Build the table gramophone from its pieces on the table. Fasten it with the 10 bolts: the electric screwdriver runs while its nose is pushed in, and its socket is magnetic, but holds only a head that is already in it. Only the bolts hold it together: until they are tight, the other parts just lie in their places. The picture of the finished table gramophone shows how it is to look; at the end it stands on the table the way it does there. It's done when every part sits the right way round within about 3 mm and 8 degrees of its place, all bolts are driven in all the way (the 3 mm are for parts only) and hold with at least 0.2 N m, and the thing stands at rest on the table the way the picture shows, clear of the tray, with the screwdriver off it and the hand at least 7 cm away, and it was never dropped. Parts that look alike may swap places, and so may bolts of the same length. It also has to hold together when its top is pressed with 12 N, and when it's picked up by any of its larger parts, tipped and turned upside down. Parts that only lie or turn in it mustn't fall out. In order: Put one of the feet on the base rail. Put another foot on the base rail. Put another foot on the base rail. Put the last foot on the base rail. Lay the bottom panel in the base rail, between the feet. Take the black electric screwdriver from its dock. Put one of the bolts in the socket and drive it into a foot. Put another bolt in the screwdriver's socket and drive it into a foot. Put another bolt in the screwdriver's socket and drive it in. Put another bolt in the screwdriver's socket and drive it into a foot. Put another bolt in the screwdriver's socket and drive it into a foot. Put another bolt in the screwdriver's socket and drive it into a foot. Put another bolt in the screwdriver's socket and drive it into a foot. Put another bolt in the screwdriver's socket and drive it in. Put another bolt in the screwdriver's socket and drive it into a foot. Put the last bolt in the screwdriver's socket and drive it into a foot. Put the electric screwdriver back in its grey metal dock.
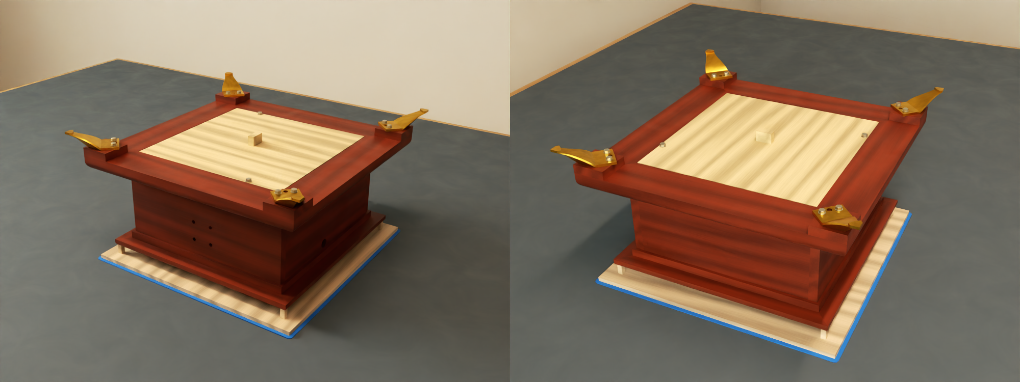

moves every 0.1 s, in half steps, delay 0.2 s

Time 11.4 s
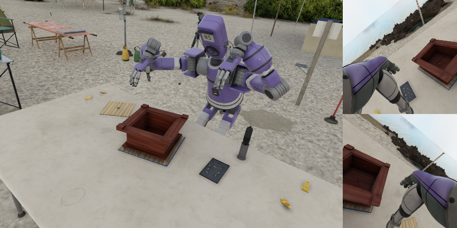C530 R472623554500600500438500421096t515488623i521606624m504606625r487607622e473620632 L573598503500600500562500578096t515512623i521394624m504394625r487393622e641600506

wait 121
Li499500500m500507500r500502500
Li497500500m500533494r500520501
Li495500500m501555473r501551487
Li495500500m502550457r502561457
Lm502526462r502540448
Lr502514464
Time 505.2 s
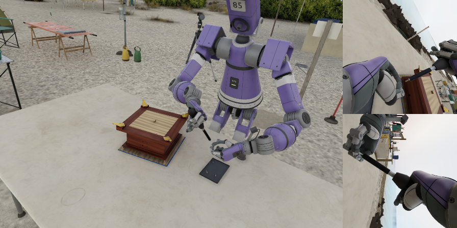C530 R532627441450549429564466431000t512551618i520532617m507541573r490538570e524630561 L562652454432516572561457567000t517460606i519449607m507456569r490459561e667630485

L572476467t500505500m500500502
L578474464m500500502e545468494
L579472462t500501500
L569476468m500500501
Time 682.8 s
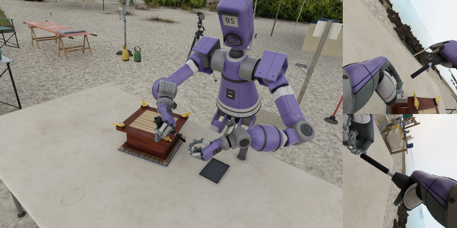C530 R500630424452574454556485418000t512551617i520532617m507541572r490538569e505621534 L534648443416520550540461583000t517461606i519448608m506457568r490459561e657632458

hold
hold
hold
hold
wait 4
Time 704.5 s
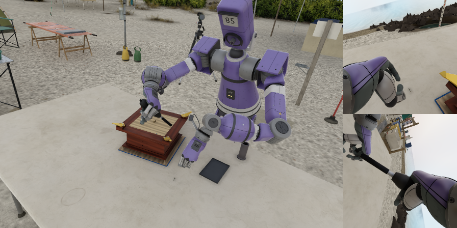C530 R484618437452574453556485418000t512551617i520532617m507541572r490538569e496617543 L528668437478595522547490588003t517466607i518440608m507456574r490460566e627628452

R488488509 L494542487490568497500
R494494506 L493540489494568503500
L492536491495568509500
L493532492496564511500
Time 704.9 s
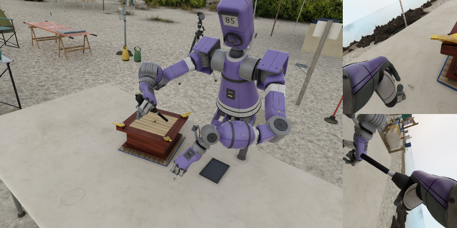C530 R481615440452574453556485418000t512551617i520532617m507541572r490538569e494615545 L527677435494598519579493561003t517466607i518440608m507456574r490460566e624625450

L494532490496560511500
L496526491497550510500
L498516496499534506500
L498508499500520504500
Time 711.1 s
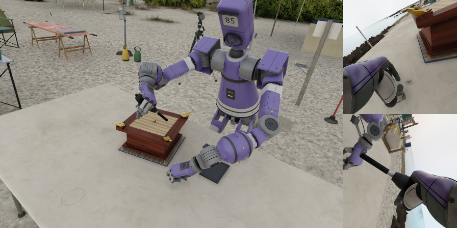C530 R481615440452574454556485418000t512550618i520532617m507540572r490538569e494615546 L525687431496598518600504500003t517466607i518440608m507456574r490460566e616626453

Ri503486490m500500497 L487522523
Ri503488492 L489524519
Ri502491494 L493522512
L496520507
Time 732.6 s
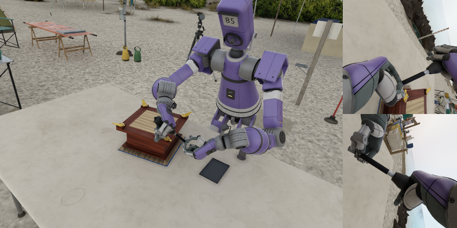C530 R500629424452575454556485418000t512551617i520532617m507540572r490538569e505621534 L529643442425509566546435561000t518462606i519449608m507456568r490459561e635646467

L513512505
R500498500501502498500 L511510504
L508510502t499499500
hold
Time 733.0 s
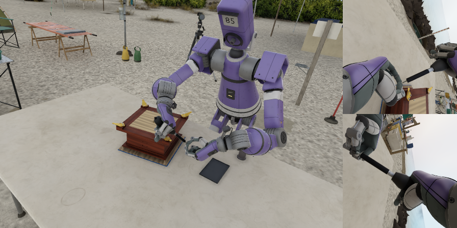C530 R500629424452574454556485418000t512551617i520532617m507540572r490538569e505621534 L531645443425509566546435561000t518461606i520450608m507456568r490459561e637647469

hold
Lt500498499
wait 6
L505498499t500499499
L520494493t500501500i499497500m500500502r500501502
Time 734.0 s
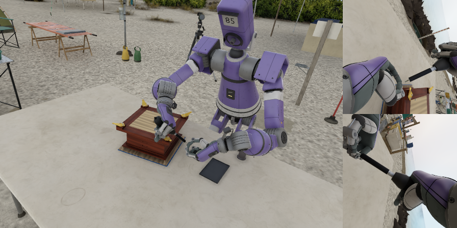C530 R500629424452575454555485418000t512551617i520532617m507540572r490538569e505621533 L532646443425509566546435561000t518461606i520450607m507456568r490459561e638648469

L538490485t500504500i499492500m500500505r500501504
L557482473t500505501i499491501m500500505r500501505
L570476466m500501503
L579472462500502500500m499500502
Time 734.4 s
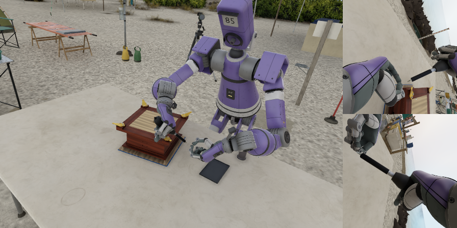C530 R500629424452575454555485418000t512551617i520532617m507540572r490538569e505621534 L538645441425509566546435561000t518463606i519445607m507456572r490460564e642647469

L578474464t500501500
L572476467
L559480474
L540488482
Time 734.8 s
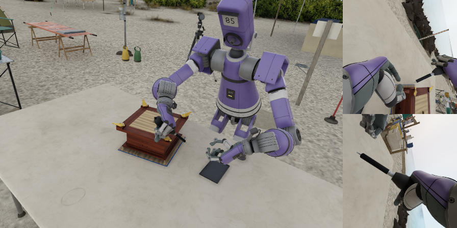C530 R500629424452575454555485418000t512551617i520532617m507540572r490538569e505621534 L555639433425509566546435561003t518466606i518440608m506457574r490460566e652643467

L525492489
hold
L503500499
L500500500
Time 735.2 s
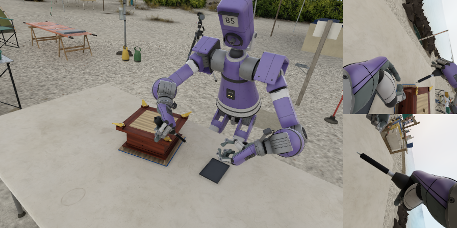C530 R500629424452575454555485418000t512551617i520532617m507540572r490538569e505621534 L563636429426509566546435561003t517466606i518440608m506456574r490460566e658641466

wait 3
L501498498498500499500
L506492490489502496500
L514486480478504490500
L523476467465504485500
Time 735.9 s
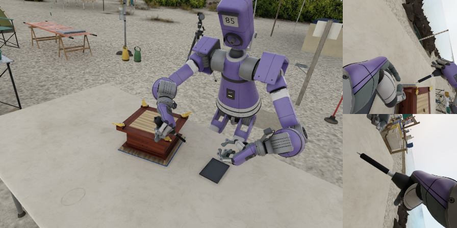C530 R500629424452575454555485418000t512551617i520532617m507540572r490538569e505621534 L563636429426511566546436562003t517466606i518440608m506456574r490460566e658640466

L528468459456506480500
L532462456449508476500
L534460453445508475500
L534462453445508475500
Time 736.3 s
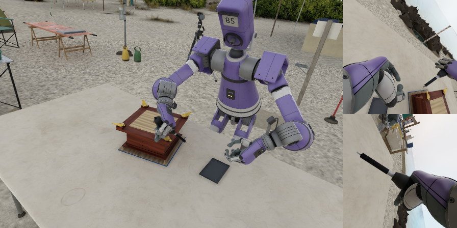C530 R500629424452575454555485418000t512551617i520532617m507540572r490538569e505621533 L568631421432538562541450576003t518466606i518440608m506456574r490460566e660633460

L534462453445508475500
L531462453443508474500
L531466458443508474500
L533468459443508474500
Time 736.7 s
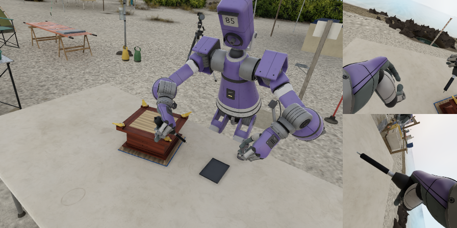C530 R500629424452575454555485418000t512551617i520532617m507540572r490538569e505621533 L576625410446572542539477589003t518466606i518440608m506456574r490460566e663622454

L531470458447508476500
L528468459447508476500
L528468459447506476500
L526472462448506477500
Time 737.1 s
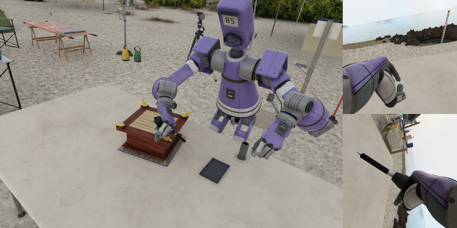C530 R500629424452575454555485418000t512551617i520532617m507540572r490538569e505621533 L584619399463592510543508590003t518466606i518440608m506456574r490460566e667615451

L522480469458506481500
L517486478468504487500
L512490486480504491500
L506494494
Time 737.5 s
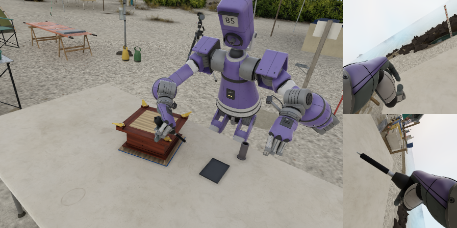C530 R500629424452575454555485418000t512551617i520532617m507540572r490538569e505621534 L590613390478595477550531581003t518466606i518440608m506456574r490460566e670611452

L501498498498500499500
hold
hold
hold
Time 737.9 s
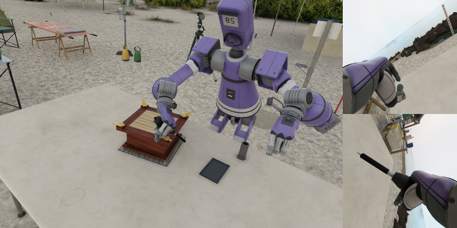C530 R500629424452575454555485418000t512551617i520532617m507540572r490538569e505621534 L591612389481594472552534578003t518466606i518440608m506456574r490460566e672610452

B499499500
B494495500
B488490500
B481484500
B475478500
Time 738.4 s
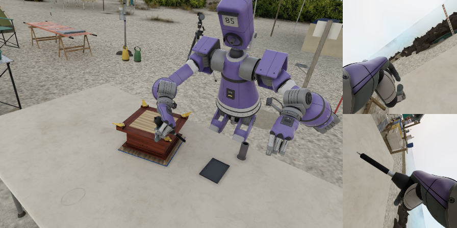C530 R500630424452575454555485418000t512551617i520532617m507540572r490538569e505621535 L591613389481594472552534579003t518466606i518440608m506456574r490460566e672610453

B470474500
B466471501
B462467501
B460465500
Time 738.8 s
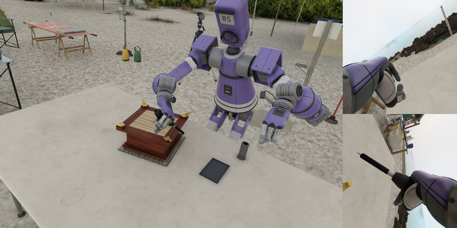C530 R499629441452575454555485418000t512551617i520532617m507540572r490538569e504621548 L590612406481594472552534578003t518466606i518440608m506456574r490460566e671610467

B459465500
B459465500
B460466500
B462467500
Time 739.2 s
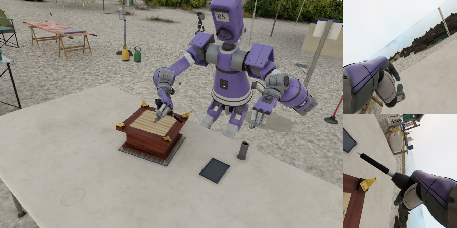C530 R498629464452575454555485418000t512551617i520532617m507540572r490538569e503621571 L589612430481594472552534579003t518466606i518440608m506456574r490460566e670610490

B466471501
B470474501
B475479500
B481484500
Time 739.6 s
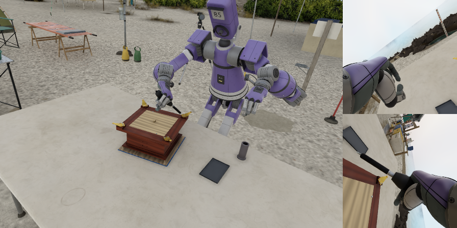C530 R498629486452575454556485418000t512551617i520532617m507540572r490538569e502621593 L588612451481594472552534579003t518466606i518440608m506456574r490460566e669610512

B487489500
B494494500
hold
hold
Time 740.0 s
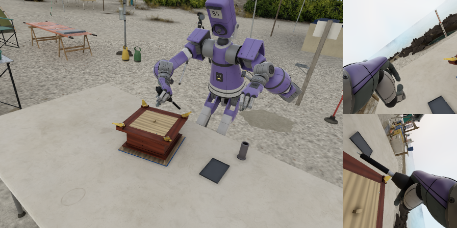C530 R497629495452575454556485418000t512551617i520532617m507540572r490538569e502621605 L588612461481594472552534579003t518466606i518440608m506456574r490460566e669610524

hold
hold
hold
hold
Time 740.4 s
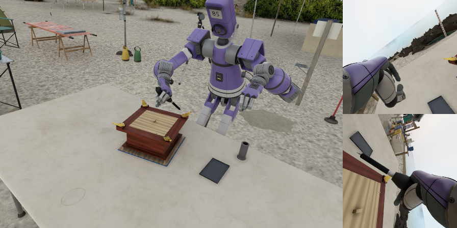C530 R497629495452575454555485418000t512551617i520532617m507540572r490538569e501621605 L588612460481594472552534579003t518466606i518440608m506456574r490460566e669610524

hold
hold
hold
hold
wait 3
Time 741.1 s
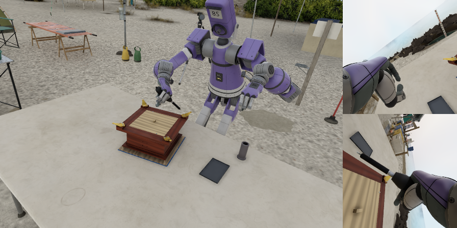C530 R497629495452575454555485418000t512551617i520532617m507540572r490538569e501621605 L588612461481594472552534579003t518466606i518440608m506456574r490460566e669610524

hold
R505494503503496502500
R518488508508488507500
R535478515512476516500
R555468525510464527500
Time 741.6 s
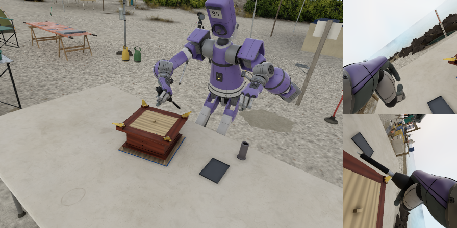C530 R498629496452575454558487419000t512551617i520532617m507540572r490538569e501621605 L588612461481594472552534579003t518466606i518440608m506456574r490460566e669610524

R565464532499460534500
R567466536481462537500
R562474533465468537500
R557482530452474535500
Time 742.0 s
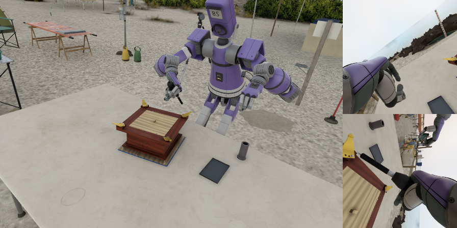C530 R510622501450564442577503437000t512551617i520532617m507540572r490538569e498618606 L588612460481594472552534579003t518466606i518440608m506456574r490460566e669610524

R548490525450480531500
R539498520453484526500
R529506514464488519500
R516516509478494510500
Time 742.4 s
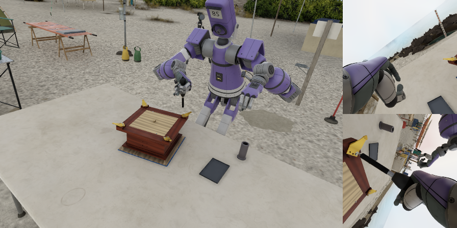C530 R521617506450526417586505450000t512551617i520532617m507540572r490538569e497627618 L588612461481594472552534579003t518466606i518440608m506456574r490460566e669610524

R507516504490498506500
hold
R500502500
hold
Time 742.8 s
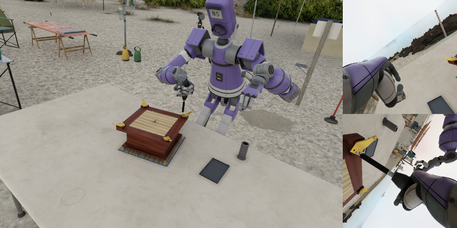C530 R524619507453509412588505453000t512551617i520532617m507540571r490538569e500635625 L588612461481594472552534579003t518466606i518440608m506456574r490460566e669610524

R500500500
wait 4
R500500500
R500502500
R500506500
R500508500
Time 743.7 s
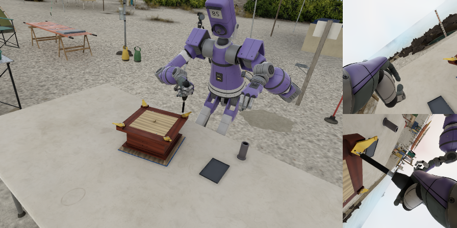C530 R524619507453509412588505453000t512551617i520532617m507540571r490538569e500636625 L588612461481594472552534579003t518466606i518440608m506456574r490460566e669610524

R500506500
R500504500
R501506498
R501502498
